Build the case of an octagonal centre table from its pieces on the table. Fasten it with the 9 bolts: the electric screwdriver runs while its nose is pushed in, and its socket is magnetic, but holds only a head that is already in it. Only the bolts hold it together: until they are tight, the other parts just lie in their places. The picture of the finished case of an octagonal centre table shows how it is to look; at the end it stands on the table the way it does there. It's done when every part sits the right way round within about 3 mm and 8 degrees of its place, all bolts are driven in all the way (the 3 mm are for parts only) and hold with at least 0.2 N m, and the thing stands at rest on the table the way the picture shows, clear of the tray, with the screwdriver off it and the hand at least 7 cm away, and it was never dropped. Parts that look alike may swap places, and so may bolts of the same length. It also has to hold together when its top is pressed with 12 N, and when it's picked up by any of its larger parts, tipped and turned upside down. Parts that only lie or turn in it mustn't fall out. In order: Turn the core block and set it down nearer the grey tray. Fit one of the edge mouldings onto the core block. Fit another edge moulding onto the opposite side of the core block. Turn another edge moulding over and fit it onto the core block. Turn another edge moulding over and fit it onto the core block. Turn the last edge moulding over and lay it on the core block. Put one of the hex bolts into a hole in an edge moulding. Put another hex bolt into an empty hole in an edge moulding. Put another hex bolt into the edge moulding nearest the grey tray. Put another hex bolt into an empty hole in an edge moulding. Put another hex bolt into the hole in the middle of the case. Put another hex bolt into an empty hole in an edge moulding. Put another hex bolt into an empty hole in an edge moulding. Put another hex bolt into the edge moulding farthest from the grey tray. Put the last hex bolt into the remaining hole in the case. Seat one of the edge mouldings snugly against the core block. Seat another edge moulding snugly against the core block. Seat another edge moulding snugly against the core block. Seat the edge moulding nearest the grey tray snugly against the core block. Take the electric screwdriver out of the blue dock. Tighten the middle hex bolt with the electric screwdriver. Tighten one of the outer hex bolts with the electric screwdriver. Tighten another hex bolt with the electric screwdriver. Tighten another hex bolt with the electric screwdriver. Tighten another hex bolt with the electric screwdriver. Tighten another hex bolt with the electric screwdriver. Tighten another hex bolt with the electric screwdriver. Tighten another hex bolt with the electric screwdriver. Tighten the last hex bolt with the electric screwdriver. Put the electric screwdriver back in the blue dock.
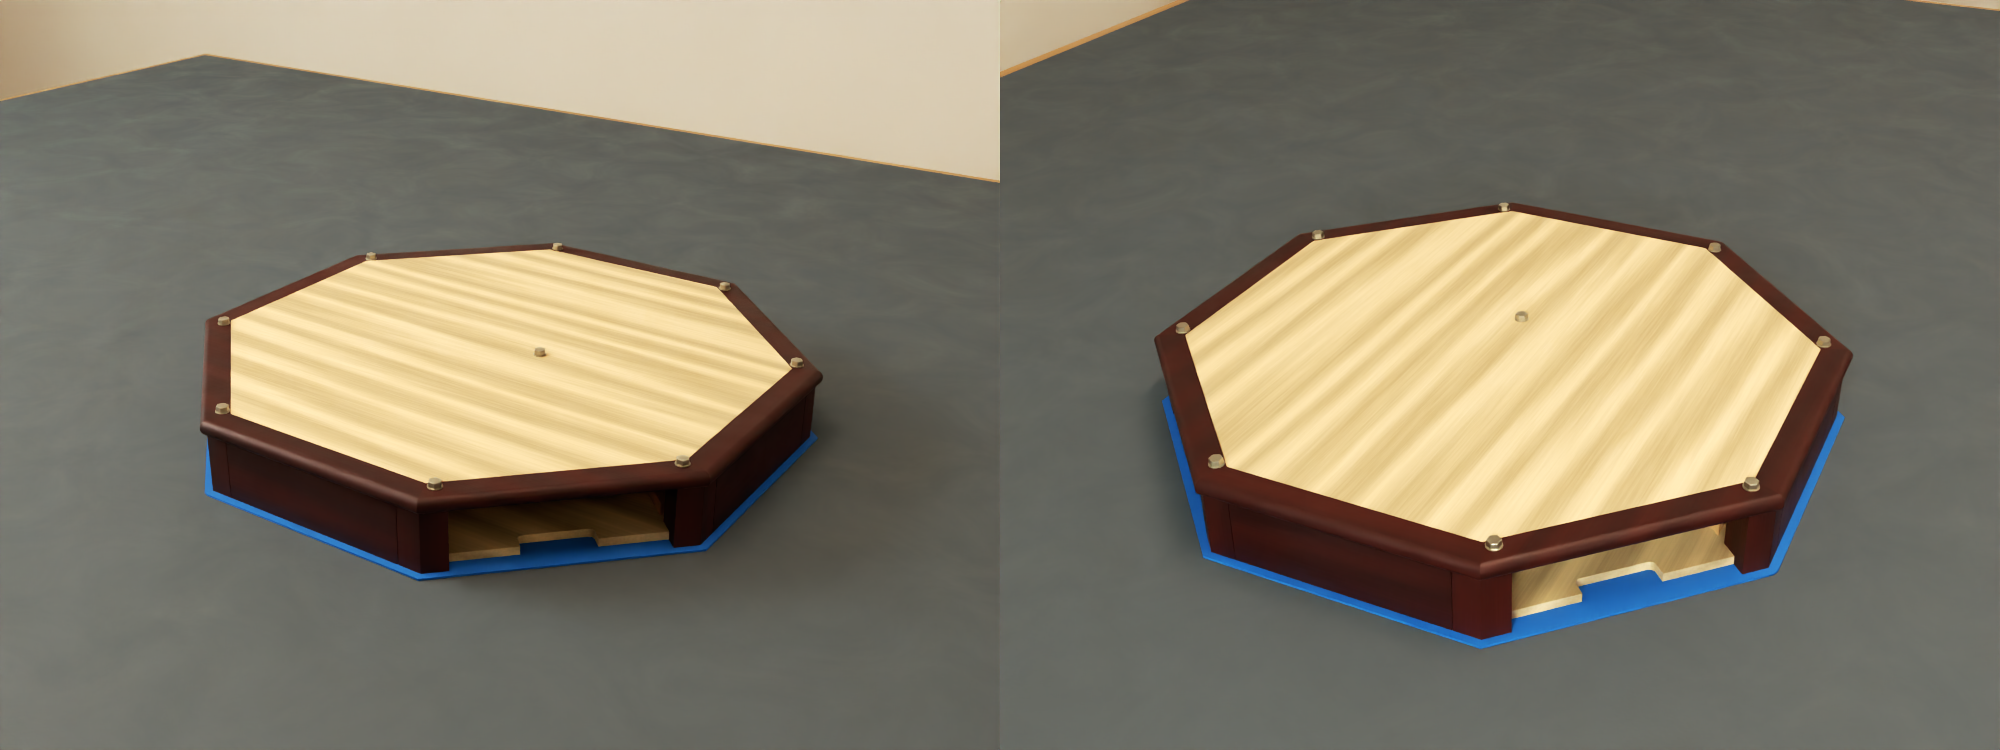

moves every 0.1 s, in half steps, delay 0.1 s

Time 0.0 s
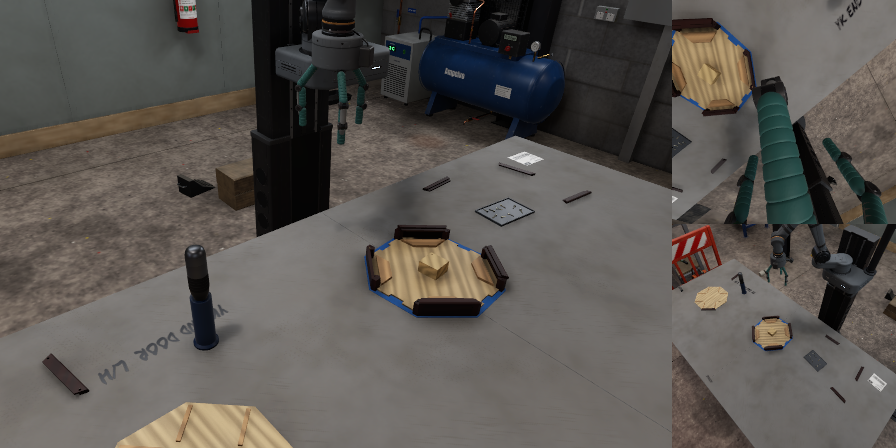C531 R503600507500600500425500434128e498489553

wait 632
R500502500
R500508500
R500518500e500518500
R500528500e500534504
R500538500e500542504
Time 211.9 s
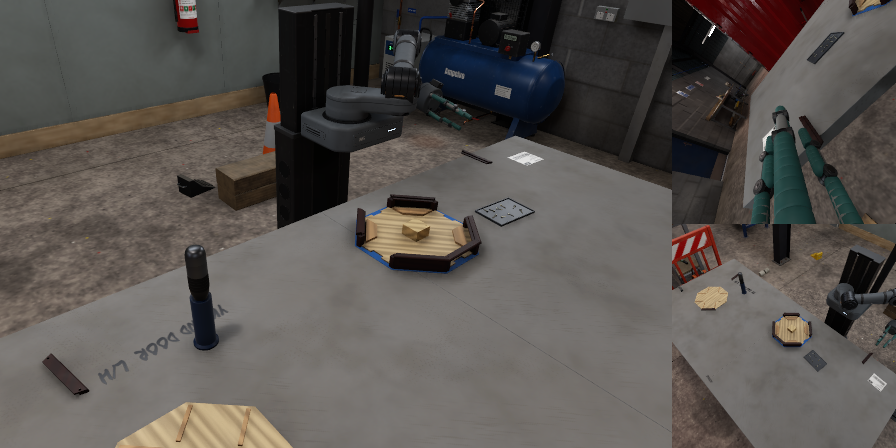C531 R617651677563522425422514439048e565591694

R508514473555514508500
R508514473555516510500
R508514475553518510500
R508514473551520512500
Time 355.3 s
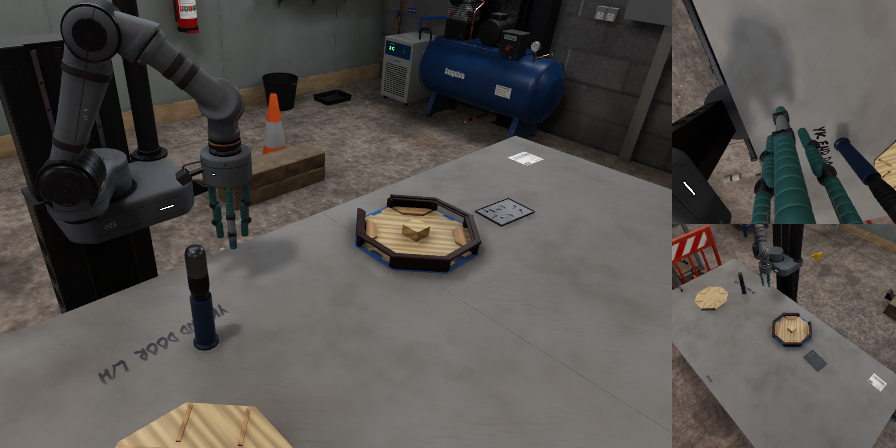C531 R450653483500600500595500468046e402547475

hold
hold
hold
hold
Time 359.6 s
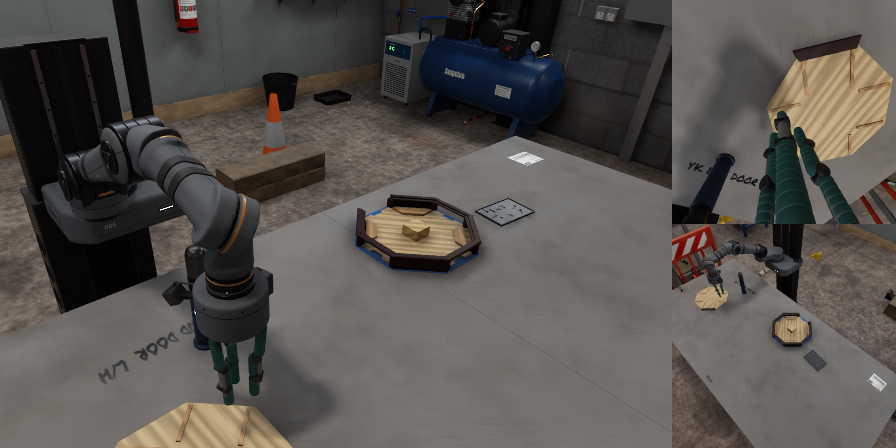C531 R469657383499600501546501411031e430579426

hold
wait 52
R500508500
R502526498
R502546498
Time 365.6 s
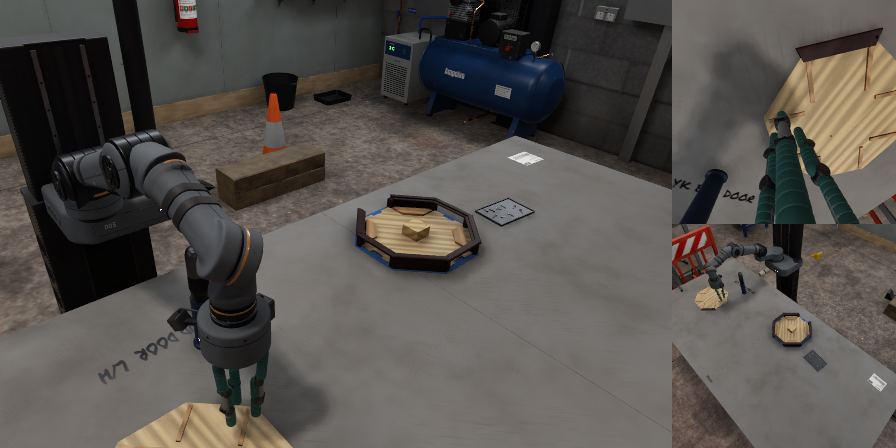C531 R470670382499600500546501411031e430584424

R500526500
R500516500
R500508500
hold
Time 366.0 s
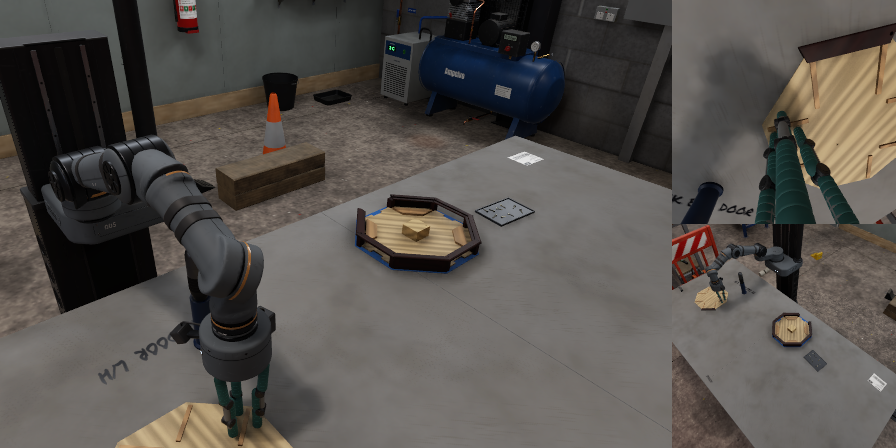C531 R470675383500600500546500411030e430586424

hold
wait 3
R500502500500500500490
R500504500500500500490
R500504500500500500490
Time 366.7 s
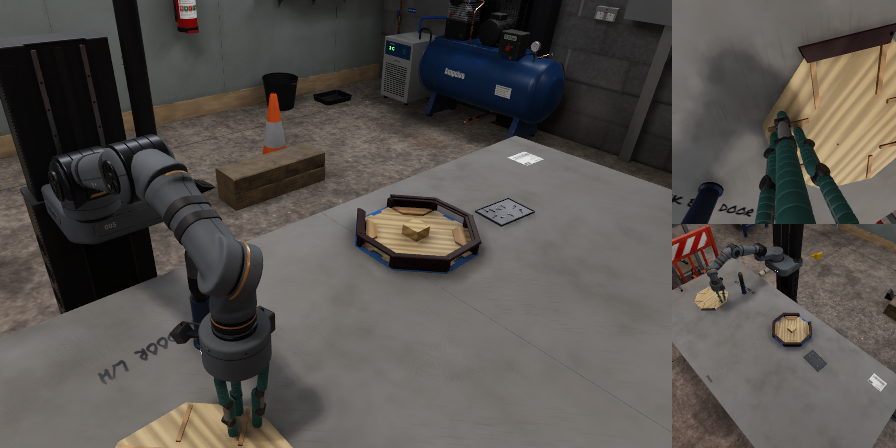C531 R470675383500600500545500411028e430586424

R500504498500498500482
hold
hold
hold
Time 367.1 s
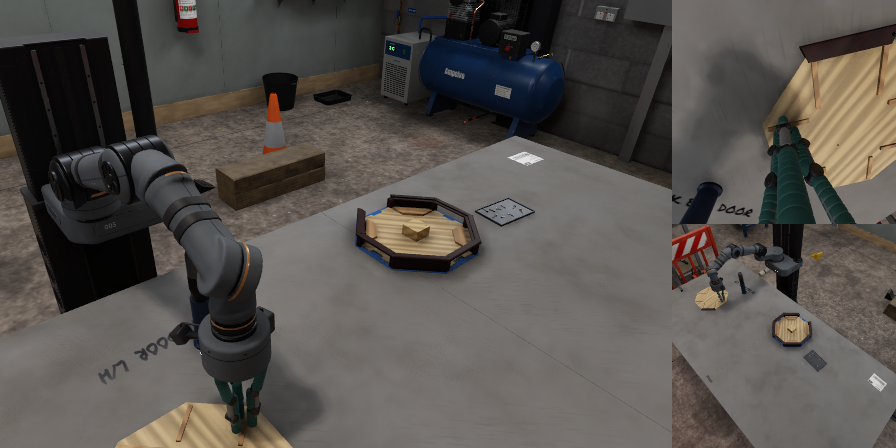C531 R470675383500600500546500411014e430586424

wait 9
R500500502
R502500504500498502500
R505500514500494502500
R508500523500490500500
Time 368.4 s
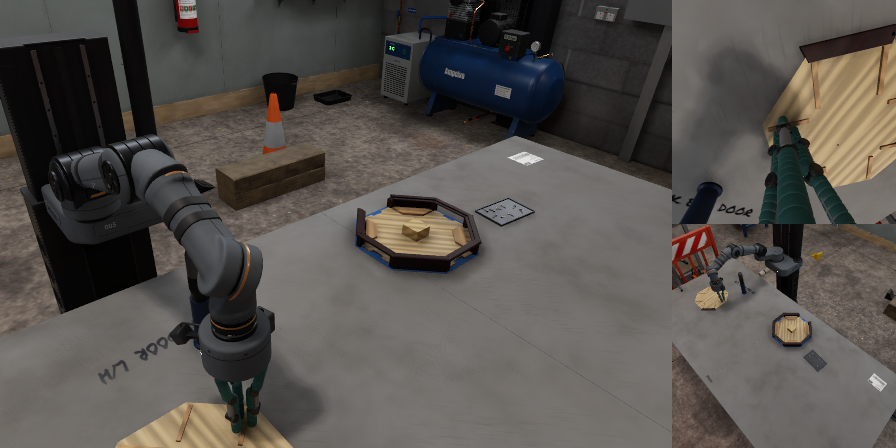C531 R470675383500600500546500411014e430586424

R511500535500486500500
R513500543500482500500
R516500549502480500500
R518500549502478500500
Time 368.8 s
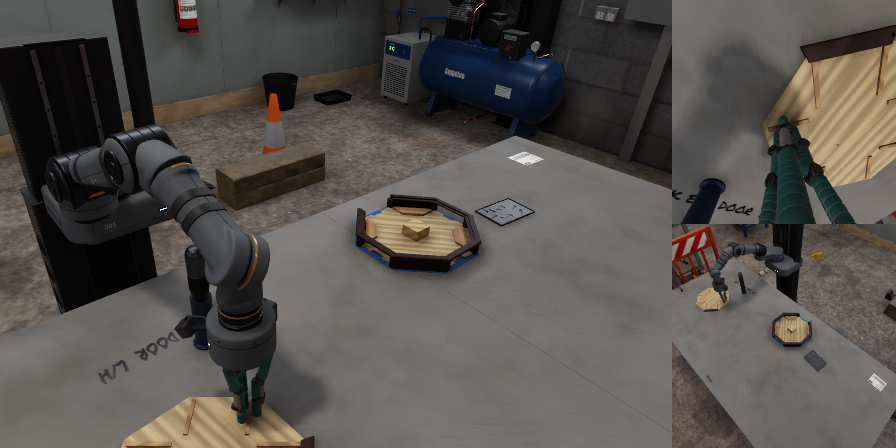C531 R471675389500600499555499416014e430583427

R517500547500478500500
R513500547502480500500
R513500547502480500500
R513500545502478500500
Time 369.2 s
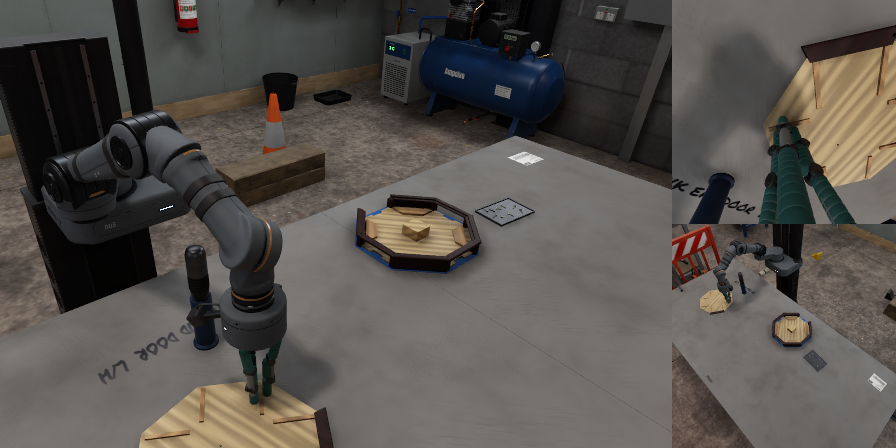C531 R474675398500600499567500425014e431579432

R513500545502478502500
R515500543502478500500
R515498541500480500500
R515500543502480500500
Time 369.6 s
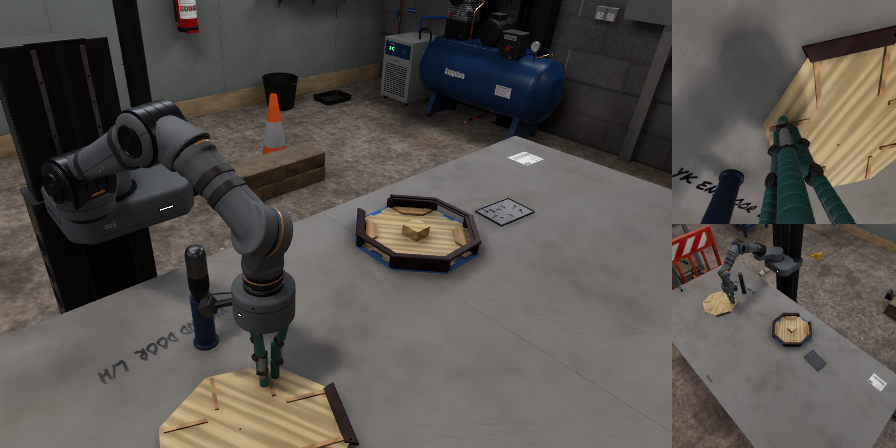C531 R477675407499600499577500437014e433576437

R515500539502478498500
R513500537500478498500
R515500539502478500500
R515500537500478500500
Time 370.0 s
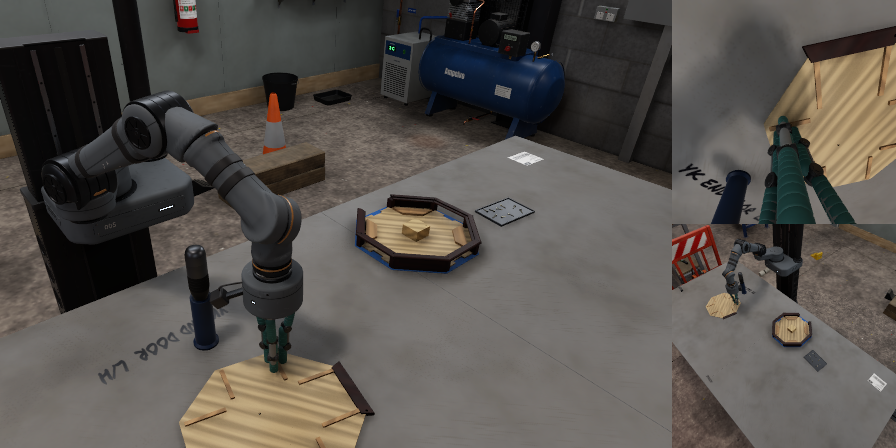C531 R480675416500600499586500449014e434574442

R515500535500478500500
R513500537500478500500
R511500537500480500500
R511500539502478500500
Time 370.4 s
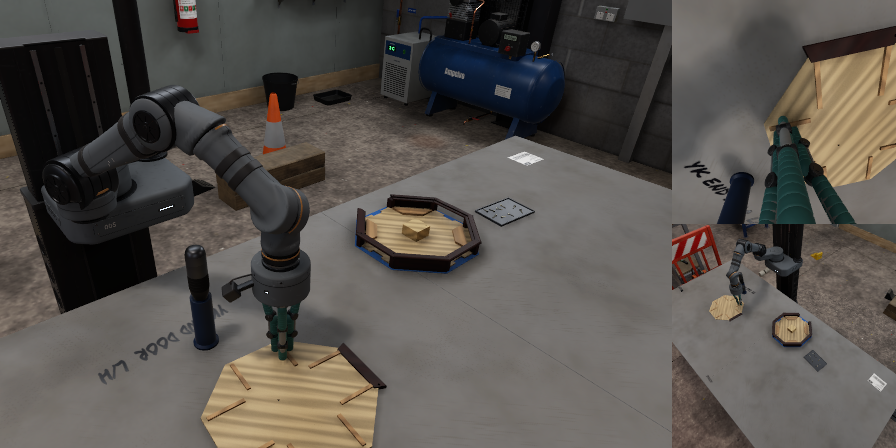C531 R482675423499600499593500462014e436573446

R505500536500478500500
R503500536500480500500
R499500538500480500500e495498516
R497500540500478500500
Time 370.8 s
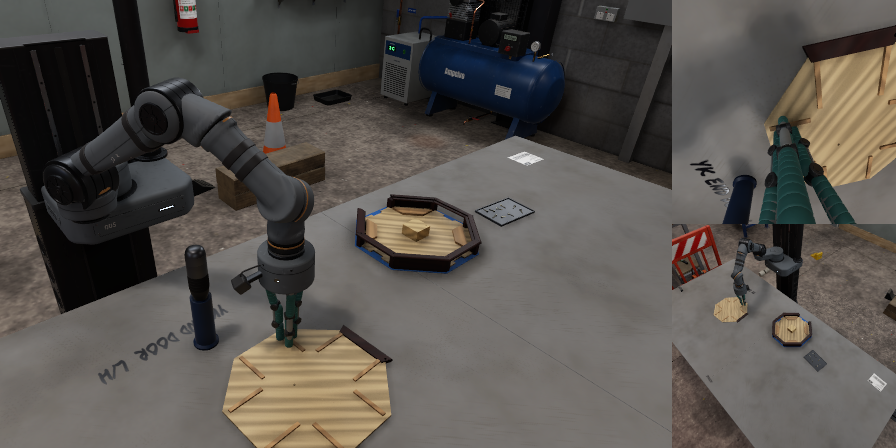C531 R484675431500600499597500477014e436572450

R495502542502478500500
R495500538502480500500
R495500540502480502500
R495502542500478502500
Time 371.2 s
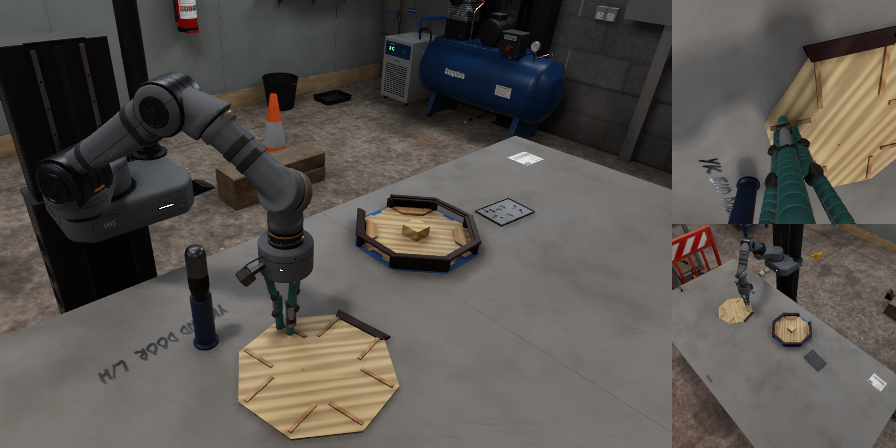C531 R483675439500600499600500492014e435570454

R495502540500478500500
R497502540500478500500
R495500540502478502500
R491500537500480502500
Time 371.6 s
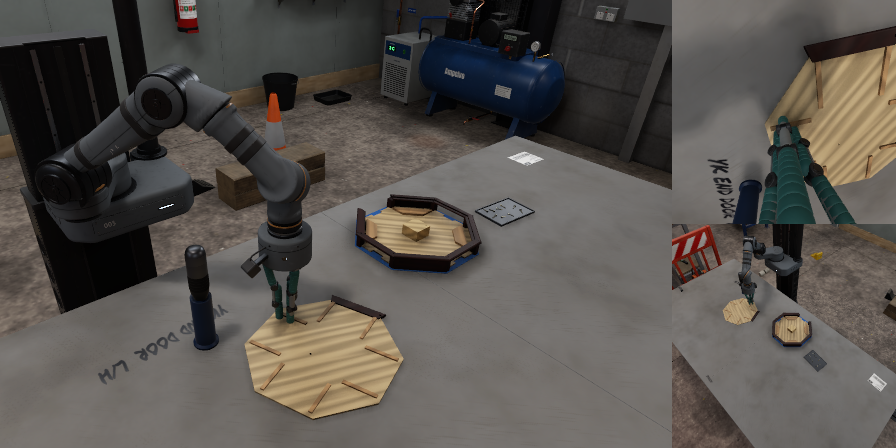C531 R482675448500600499600500508014e434568459

R486500533500480500500
R480500534502478500500
R476500532502478502500
R472500532502478502500
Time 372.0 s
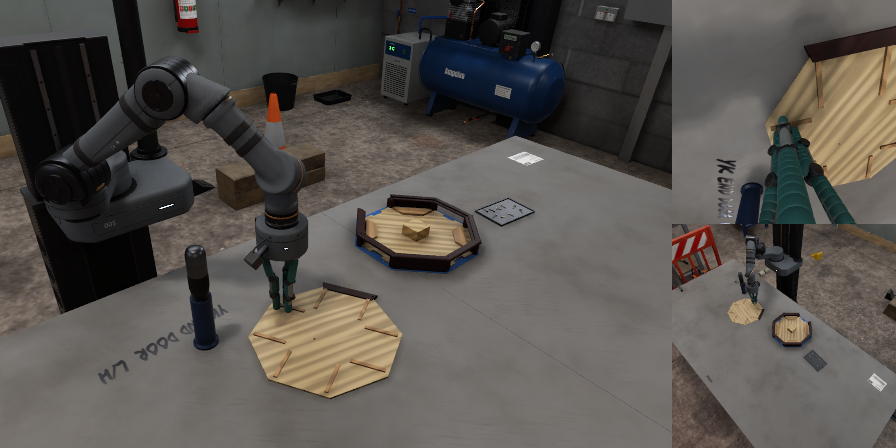C531 R479675455500600499597500523014e432566463

R468500532500478502500
R466500531500480500500
R466500529502480502500
R468500526502480502500
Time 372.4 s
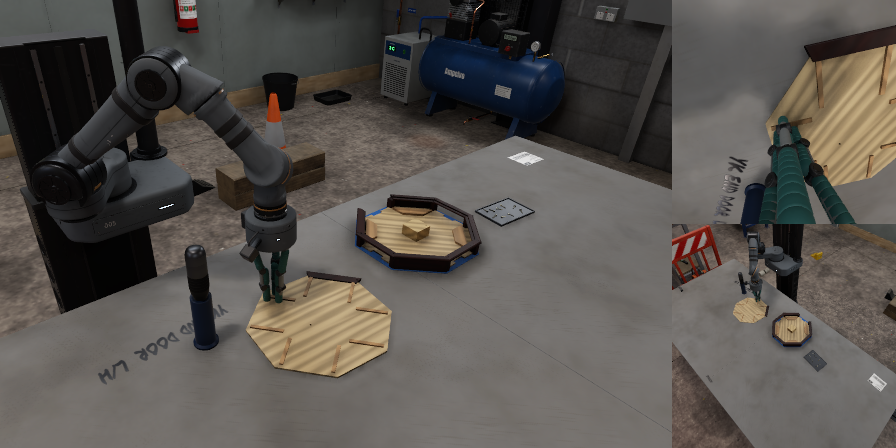C531 R473675462501600499593500538014e428563466

R468500528500478502500
R470500528500480502500
R470500528500480502500
R470502526500478500500
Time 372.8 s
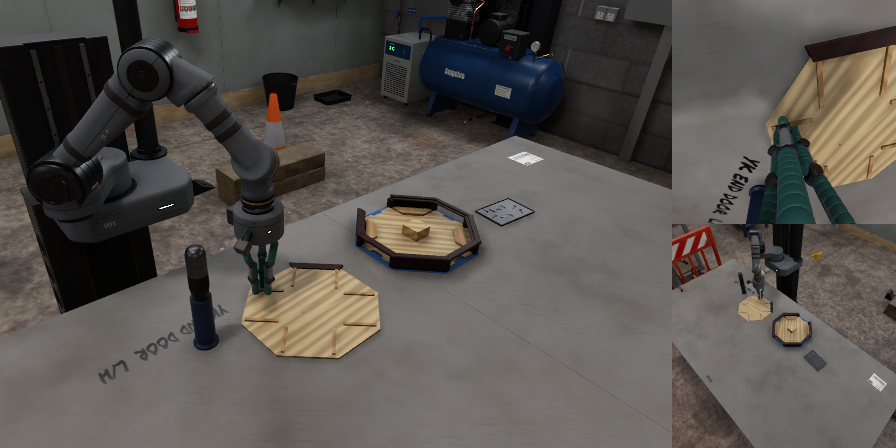C531 R466675468500600500586500551014e424560469

R470502526500478500500
R470502528502478502500
R472500530500478502500
R472500530502478502500
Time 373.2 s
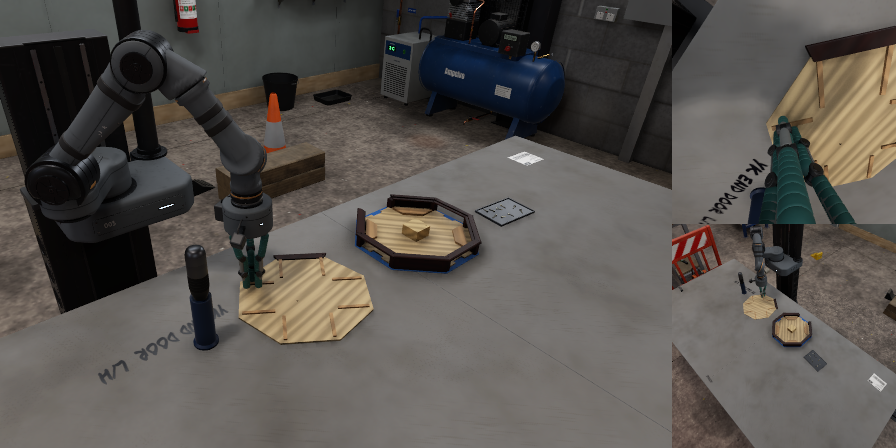C531 R461675473501600499577500564014e420558472

R476500528502478500500
R474500528500480502500
R476500528500480502500e485498515
R476500528500478500500
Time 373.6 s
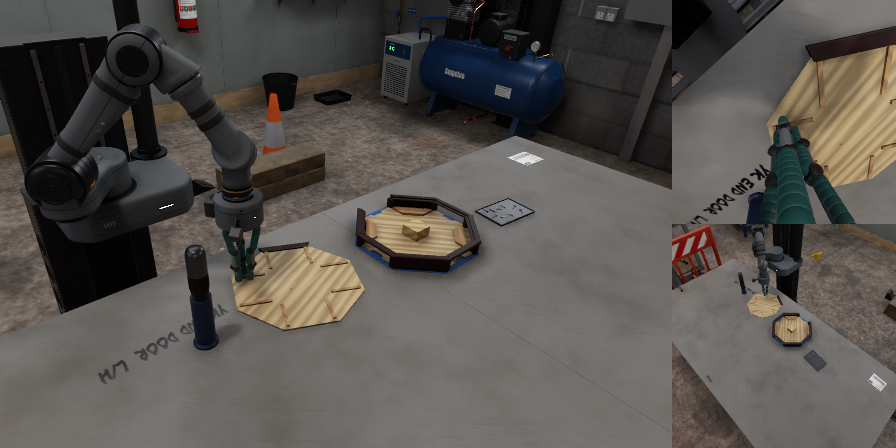C531 R455675479500600500567500575014e417556475

R476502528502478500500
R480500526502478500500
R480502528502478502500
R480502530500478502500
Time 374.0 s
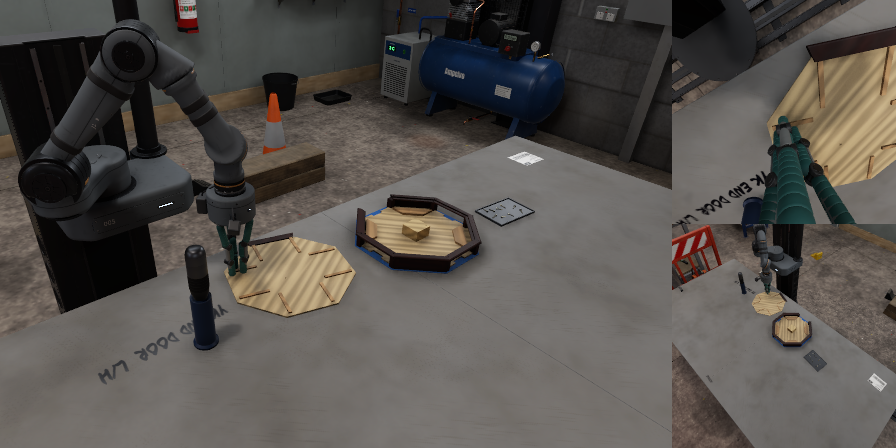C531 R450675484500600500555500584014e414555478

R480502530500478502500
R505500492500506498500
hold
R509500487
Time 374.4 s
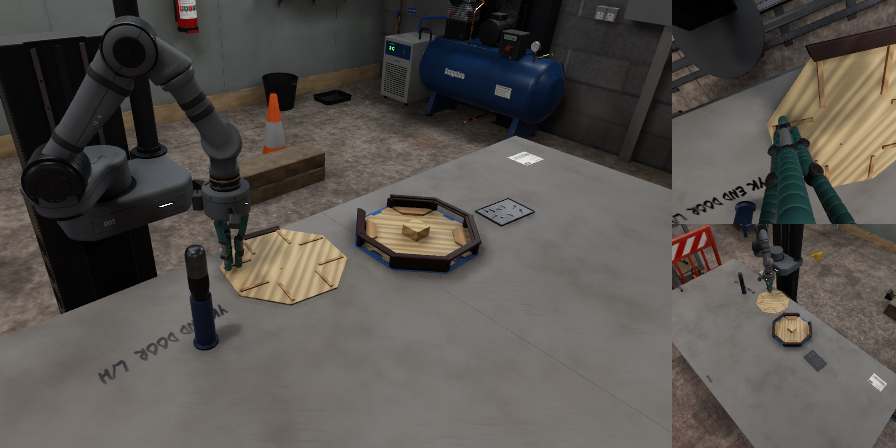C531 R448675488501600499548500588014e413554480

hold
hold
R502498498
hold
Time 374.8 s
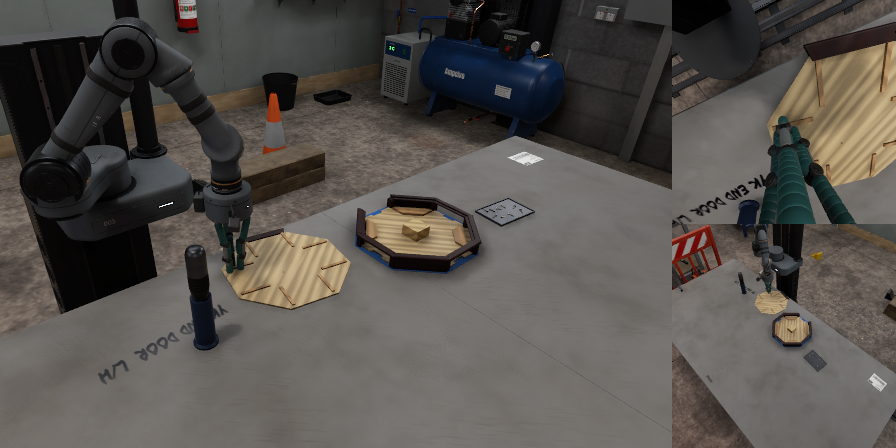C531 R449675486501600500550500586014e413555479

R495500508500494500500
R480500534498476502500
R473500546498466502500
R480500534500474502500
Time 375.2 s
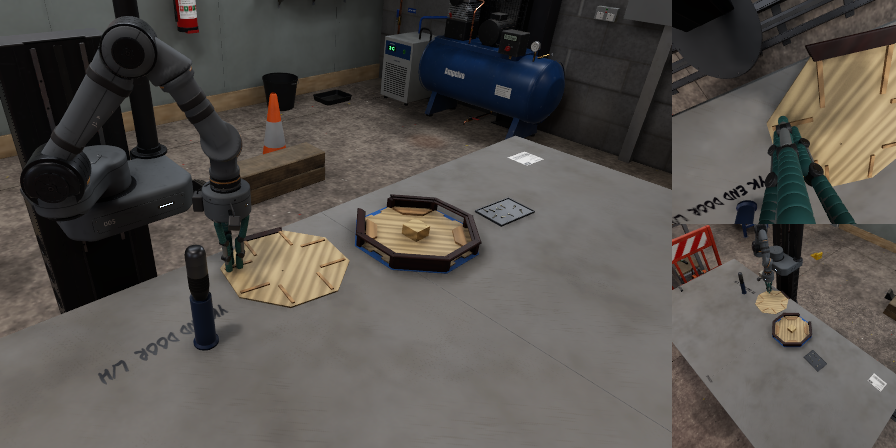C531 R447675489501600499544500590014e412554481

R491502515
R498500502
R498500500
hold
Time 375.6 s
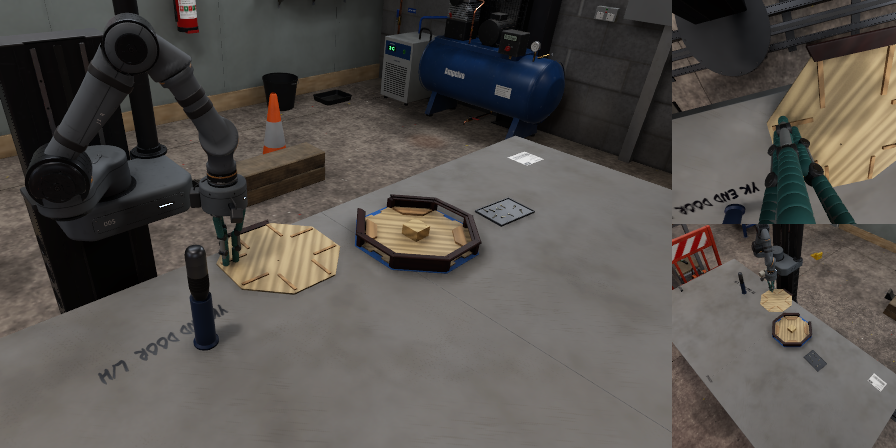C531 R445675493500600500534501594014e412553483

hold
R500500500500498500500
hold
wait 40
R500500500500500500505
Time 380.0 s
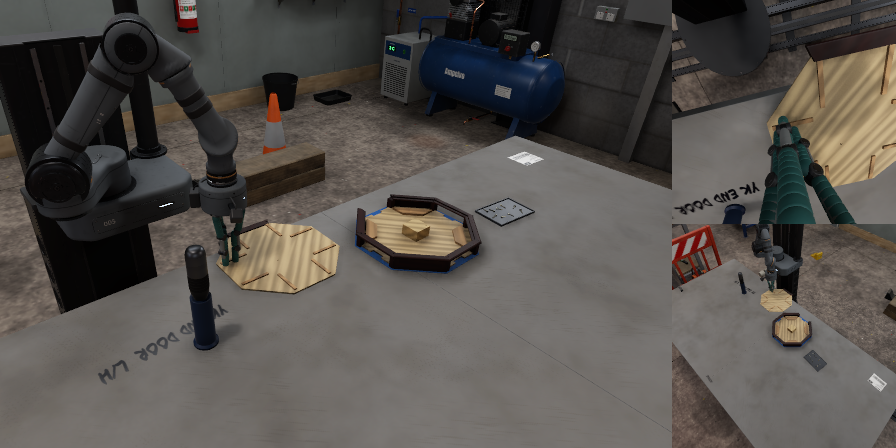C531 R444675493500600499534501594014e412553483

hold
R500502500500498500514
R500502500500498500506
R500500500
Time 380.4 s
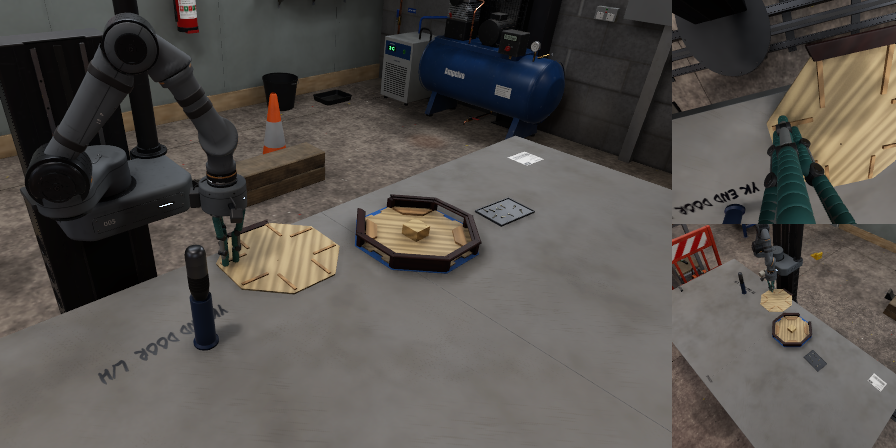C531 R445675493500600499534501594020e412554483

hold
R500498500500500500507
R500488500
R498474500500500500510
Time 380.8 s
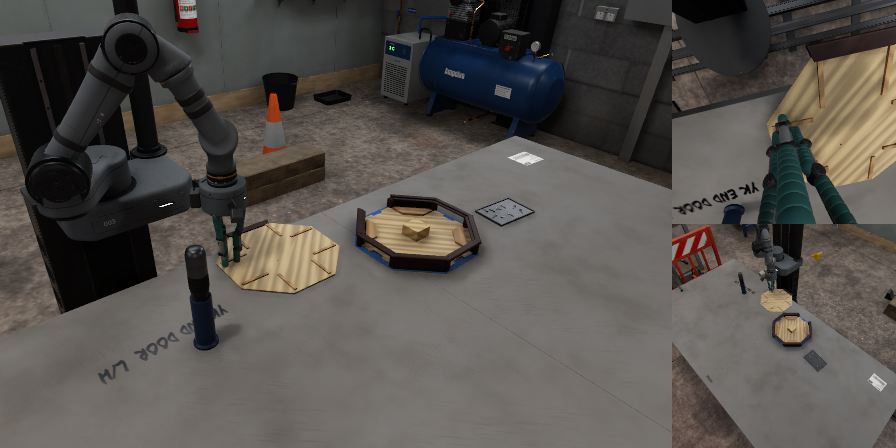C531 R445675493500600499533501594022e412553483

R498454500
R500442500
R502446500
R500458500
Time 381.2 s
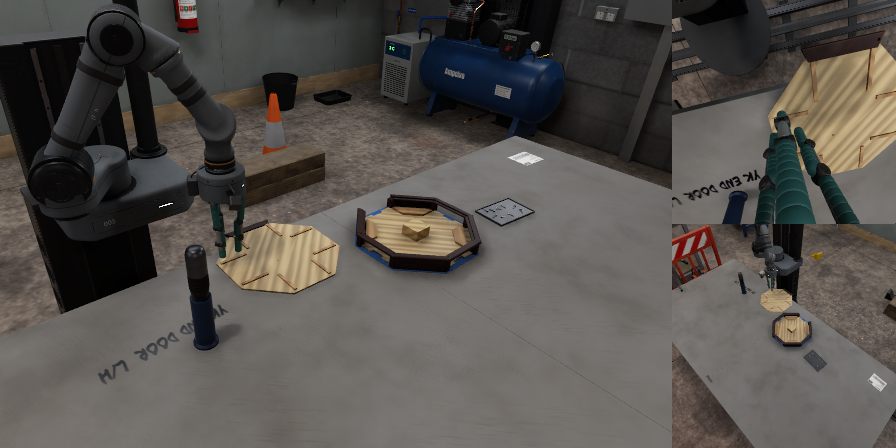C531 R444666493500600500533500594032e406549481

R500478500
R502494500500500500506
hold
R500500500
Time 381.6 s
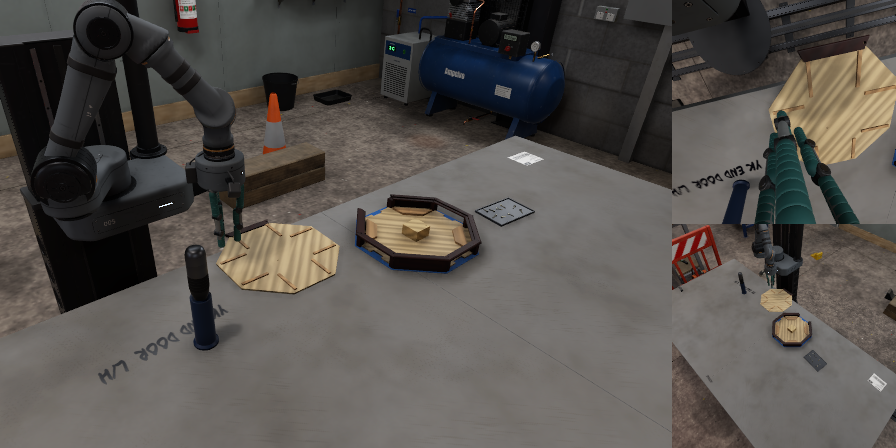C531 R444660493500600500533500594034e403547479

R500500500498500500496
hold
R500500502
hold
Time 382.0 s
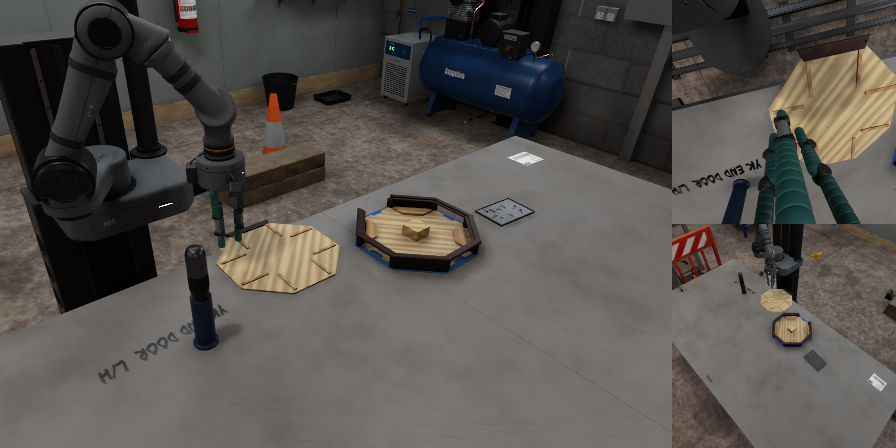C531 R445660493500600499533501594033e403547480

hold
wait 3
B500496500
B500486500
B500471500
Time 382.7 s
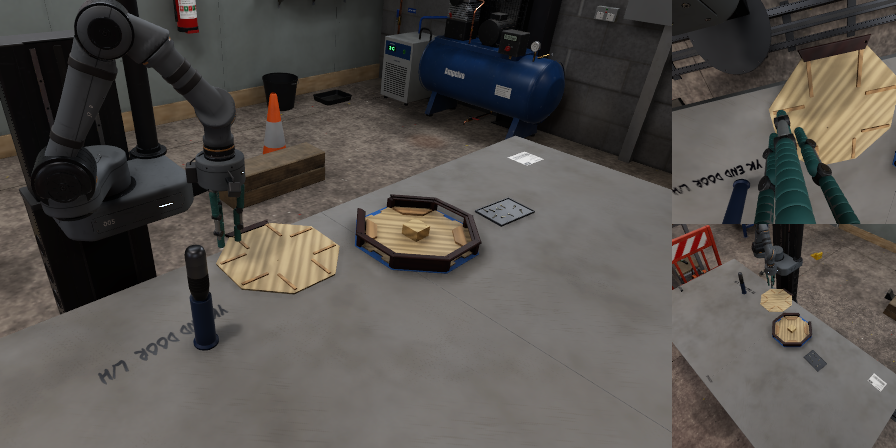C531 R444660493500600499533501594034e403547479

R496500496502500500500 B500457500
B500448500
B500443500
B500442500
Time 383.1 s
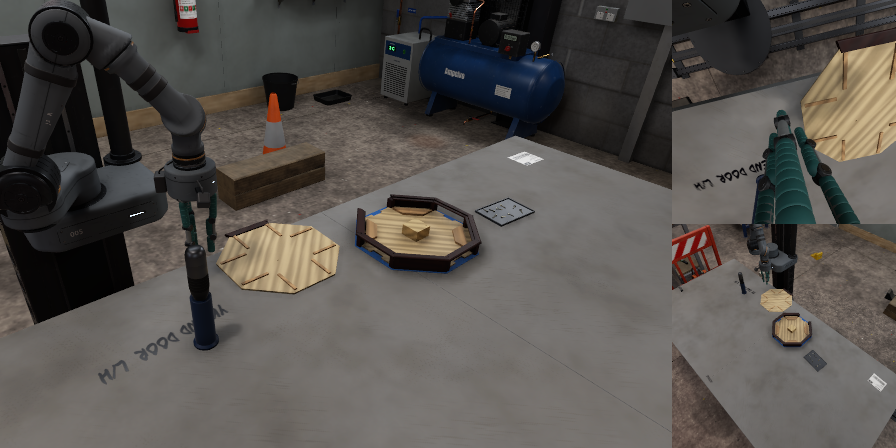C531 R429660480500600499533501594034e390547468

B500446500
B500455500
R502500502 B500468500
B500482500
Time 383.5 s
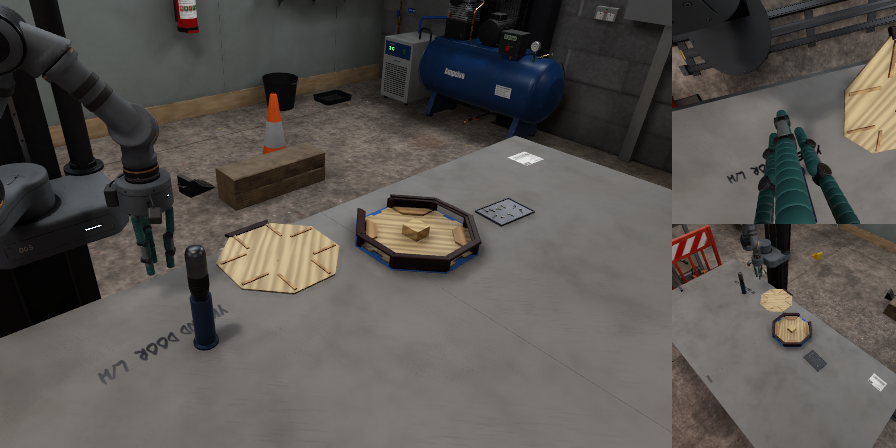C531 R412660465500600500533500594034e372547453

hold
hold
hold
hold
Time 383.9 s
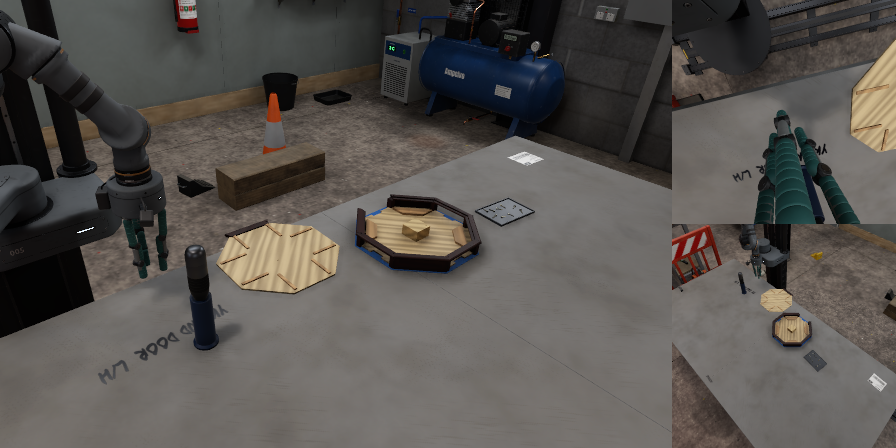C531 R411660464500600499533501594034e369547450

hold
hold
hold
hold
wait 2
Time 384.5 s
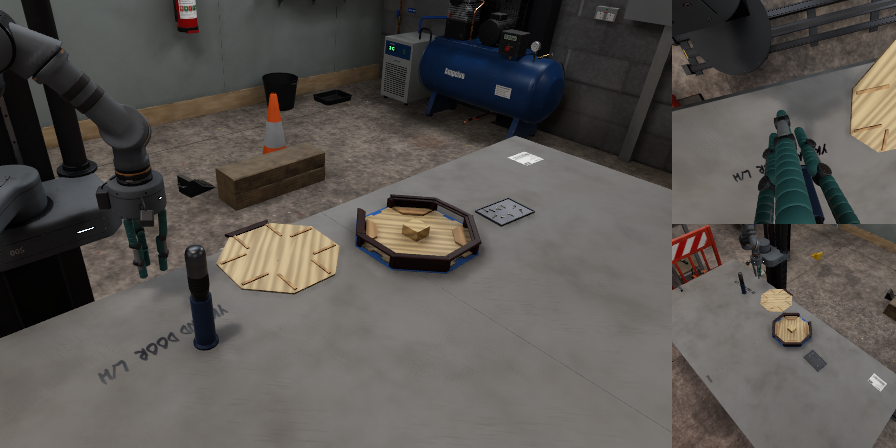C531 R410660464500600499533501594034e369547450

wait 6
R509500511498510498500
R520498529498526496500
R536496550496546494500
R549494567493564492504
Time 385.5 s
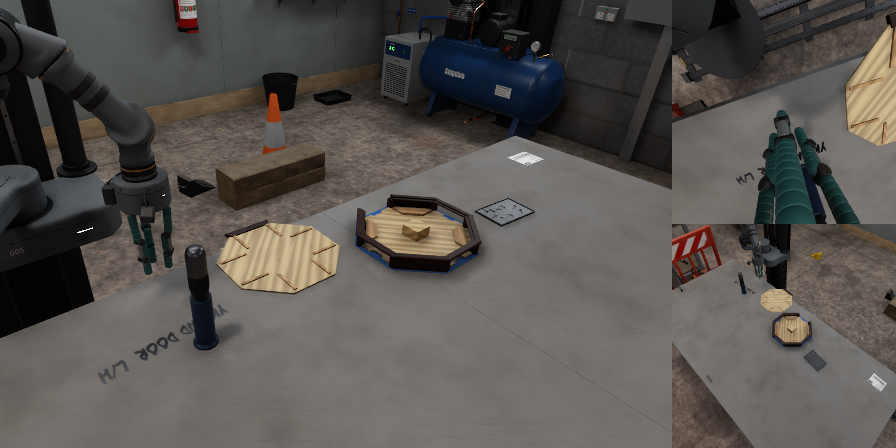C531 R413660468502600498546501589034e370547451

R556494576493574488500
R558492580495576486500
R558492580497578484497
R558492580499578482500
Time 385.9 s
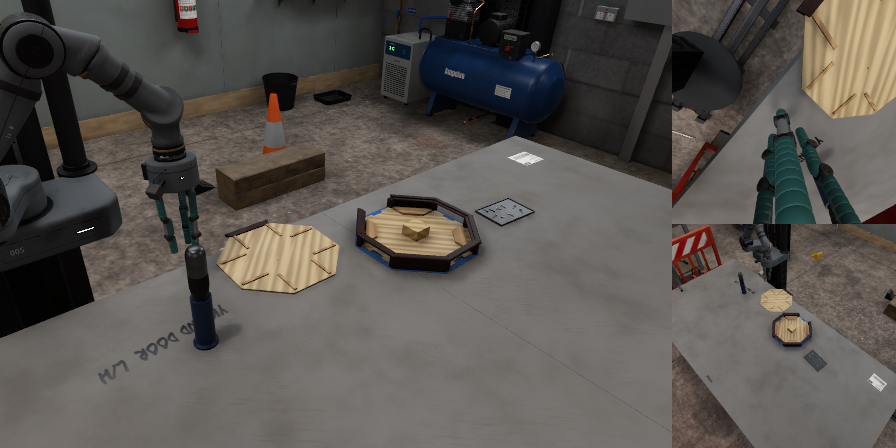C531 R426658484507599490586499551038e379551462

R558494580501576480500
R554494576500572476500e528538558
R549496571500570472500
R541498565502566470500
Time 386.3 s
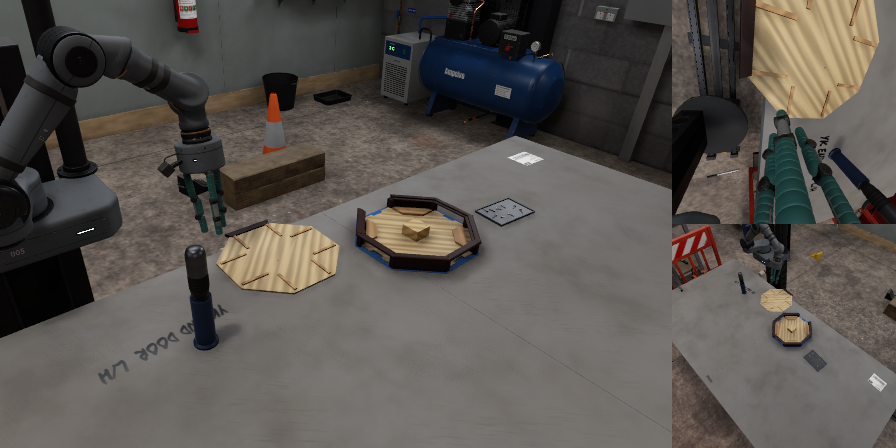C531 R438657501515597483599484497035e388558475

R534500560500562468500
R528504554497558464504
R522506551493554462500
R513508543491550461500
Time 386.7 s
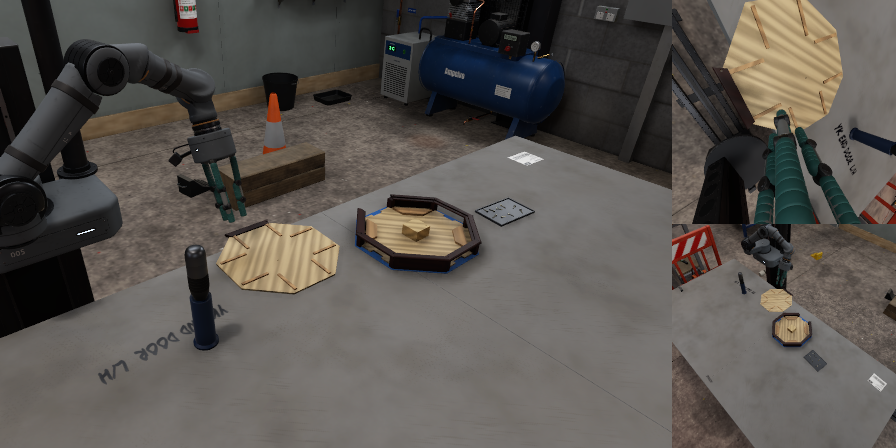C531 R445657514528591471580461455037e392566489

R507510538491548459497
R500510532489544455500e494562579
R496510528487538453500
R492512527488534449500
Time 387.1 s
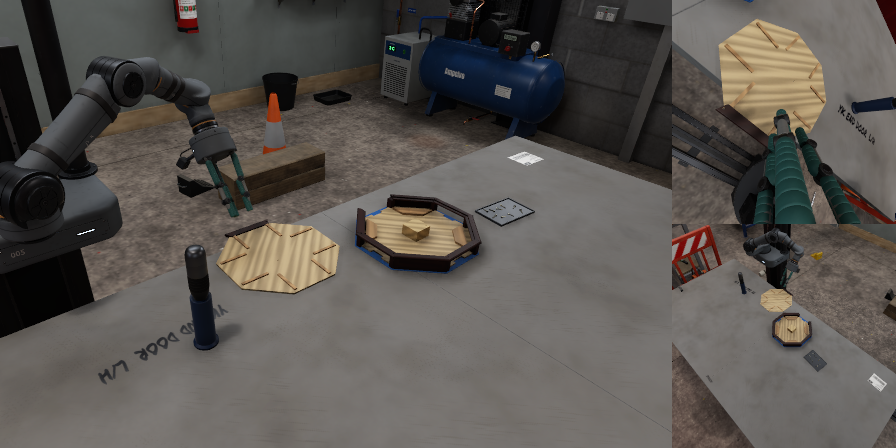C531 R446659522542577452544436437037e392578507

R492512527490532447500
R492512525492528444500
R492512527492524442500
R492512527494522442500
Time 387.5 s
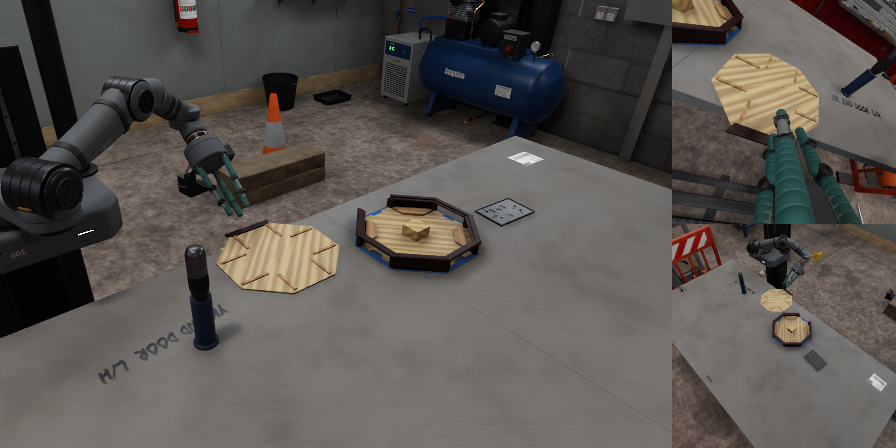C531 R444661528555553436499423436037e390592524

R490514529496518442500
R490512527496514440504
R490514527496510440500
R492518527498506442500
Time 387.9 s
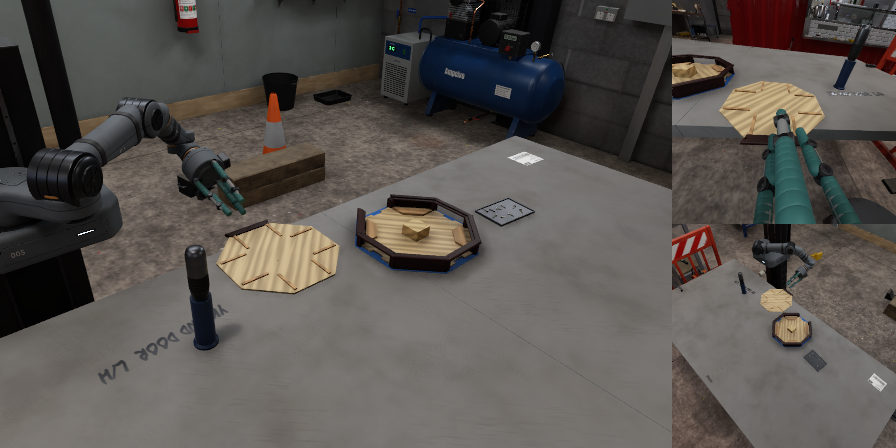C531 R442664534563524426457431441040e388609540

R493524521499504454497
R495530514500502470500
R499536508499500482500
R498542504499500488500
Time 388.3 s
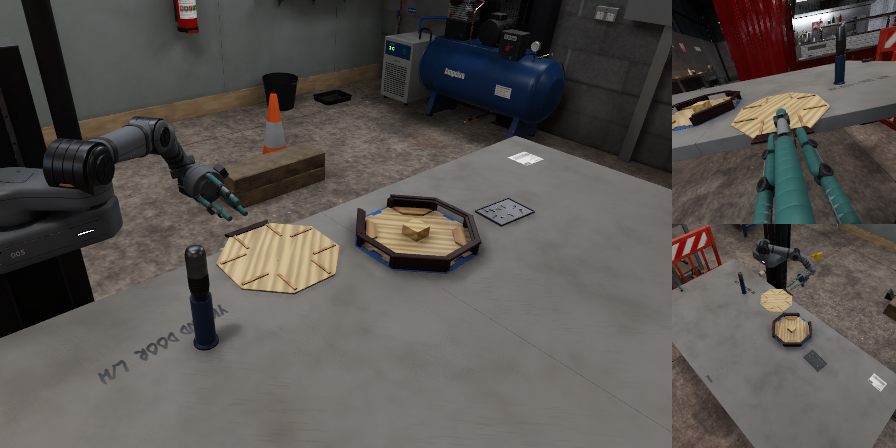C531 R441670538565503424436448443038e387625552

R500544502
R500540502
R500528500500498500500
R500512500
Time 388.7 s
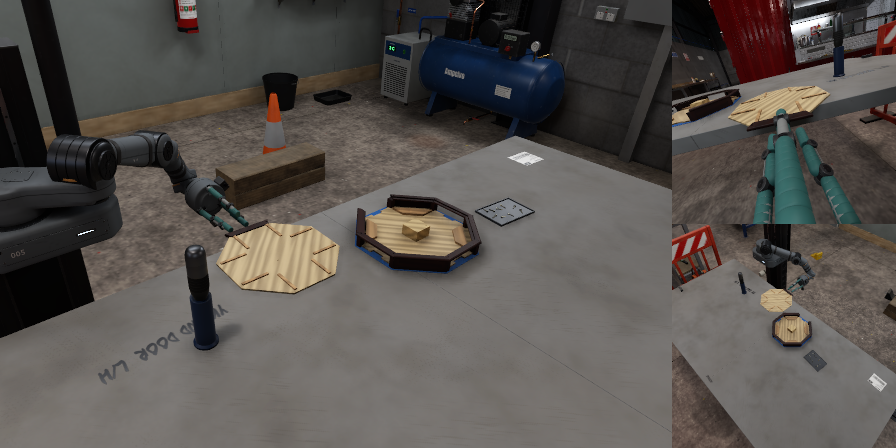C531 R441679539565499424434450444038e387635555

hold
hold
hold
hold
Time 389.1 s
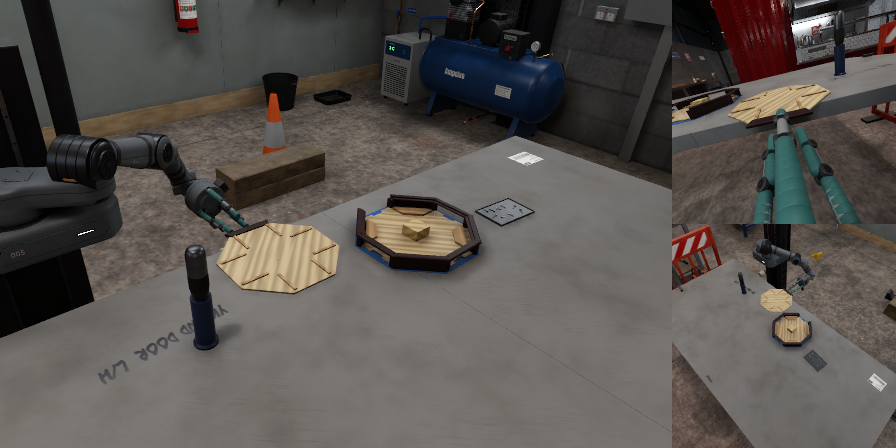C531 R441679539566499424434450443038e386637555

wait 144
R504500498
R516500493500502500500
R525500486
R527500482500502502500
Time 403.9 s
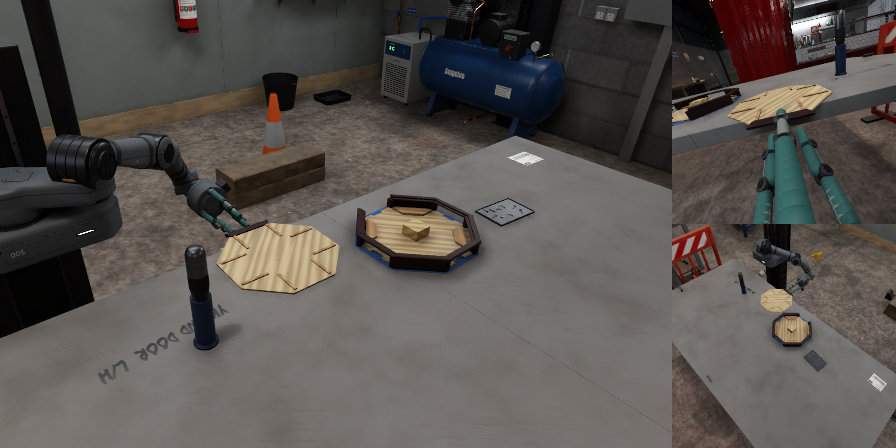C531 R443679538565500424434450444038e387637555

R525500480
R520500478
R518500479
R517500481
